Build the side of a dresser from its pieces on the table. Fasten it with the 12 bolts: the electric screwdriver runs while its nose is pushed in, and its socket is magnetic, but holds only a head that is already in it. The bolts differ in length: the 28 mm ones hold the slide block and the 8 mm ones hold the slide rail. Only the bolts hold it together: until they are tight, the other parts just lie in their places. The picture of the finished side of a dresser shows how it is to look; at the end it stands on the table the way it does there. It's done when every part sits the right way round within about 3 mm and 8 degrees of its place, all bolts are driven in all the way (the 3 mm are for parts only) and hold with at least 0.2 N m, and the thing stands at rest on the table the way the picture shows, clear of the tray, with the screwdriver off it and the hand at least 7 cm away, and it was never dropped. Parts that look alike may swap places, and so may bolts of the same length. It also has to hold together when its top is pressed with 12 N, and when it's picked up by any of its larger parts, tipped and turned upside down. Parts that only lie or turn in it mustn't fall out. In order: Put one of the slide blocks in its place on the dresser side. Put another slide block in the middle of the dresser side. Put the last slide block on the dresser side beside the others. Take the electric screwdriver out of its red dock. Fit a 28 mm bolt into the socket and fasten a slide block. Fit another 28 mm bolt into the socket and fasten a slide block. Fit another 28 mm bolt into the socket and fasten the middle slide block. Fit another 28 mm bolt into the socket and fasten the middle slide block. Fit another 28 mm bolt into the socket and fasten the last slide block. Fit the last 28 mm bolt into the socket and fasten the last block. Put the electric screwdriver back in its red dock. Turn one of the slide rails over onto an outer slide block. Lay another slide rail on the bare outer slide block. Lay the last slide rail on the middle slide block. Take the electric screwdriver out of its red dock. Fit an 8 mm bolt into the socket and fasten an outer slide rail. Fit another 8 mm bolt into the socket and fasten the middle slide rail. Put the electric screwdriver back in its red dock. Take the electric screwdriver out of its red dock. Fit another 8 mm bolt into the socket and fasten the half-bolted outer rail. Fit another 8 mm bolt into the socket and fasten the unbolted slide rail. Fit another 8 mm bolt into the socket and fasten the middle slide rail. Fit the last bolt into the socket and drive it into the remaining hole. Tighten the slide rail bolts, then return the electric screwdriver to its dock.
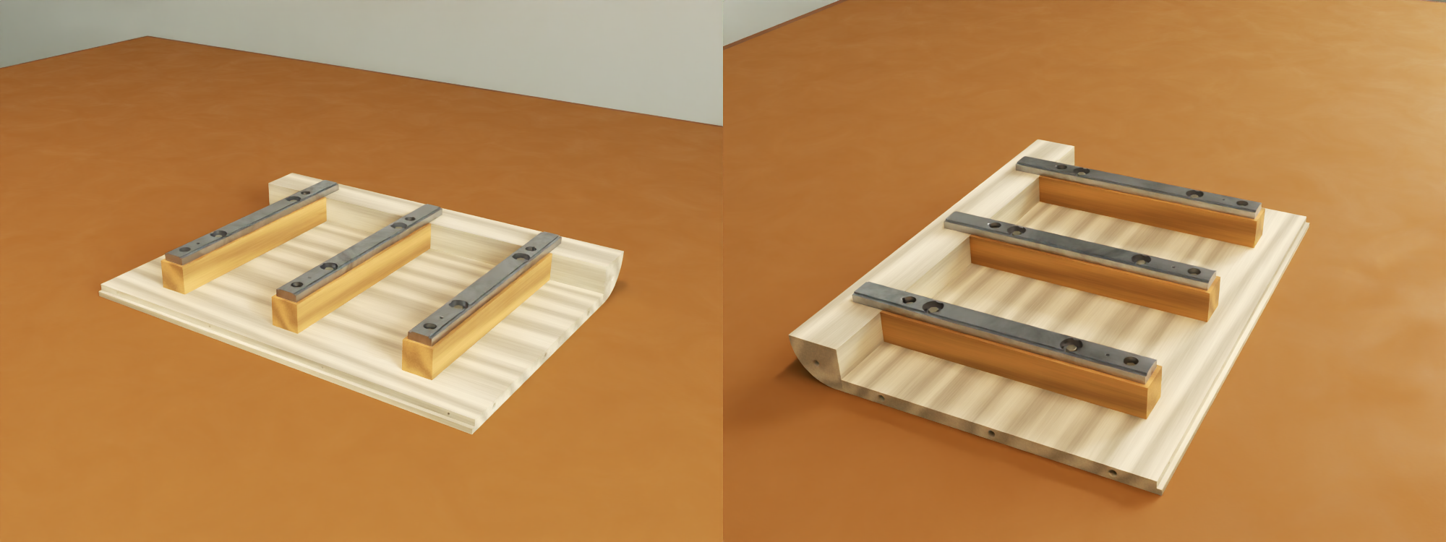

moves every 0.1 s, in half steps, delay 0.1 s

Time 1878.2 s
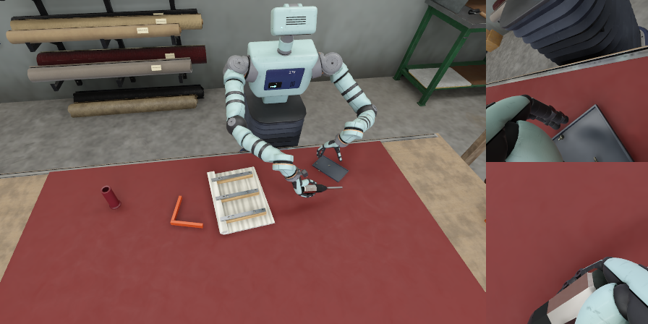C549 R579723410592533522478588458026t506521603i519559605m503559605e497691471 L610733465517597481584475452081t513510603i518414605m503410605e660705516

L501488512502488501500
Rt505520494 L499494506
hold
hold
hold
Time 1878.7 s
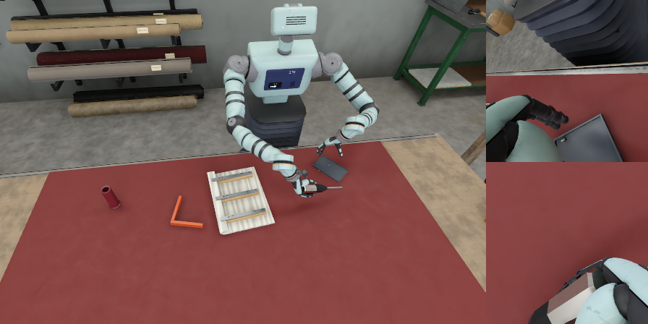C549 R579723410592533522478588458026t506521603i519559605m503559605e497691471 L610731468519597484589476461081t513510603i518414605m503410605e662704518

hold
hold
hold
hold
hold
hold
hold
hold
hold
Rt506520494
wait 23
Ri498483495
hold
hold
hold
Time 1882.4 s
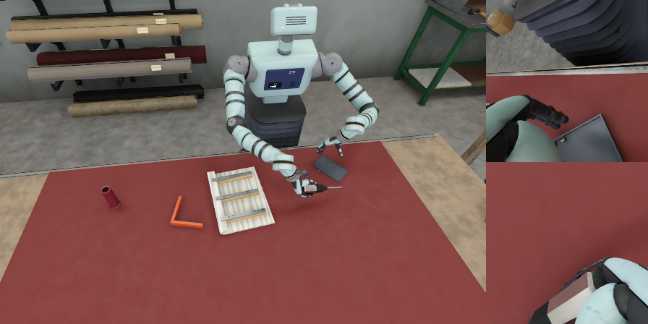C549 R579723410592533522478588458026t506521603i518559605m503559605e497691471 L610731468519597484589476461081t513510603i518414605m503410605e662704518

hold
hold
Rt505520494
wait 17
Rt504520494
hold
hold
hold
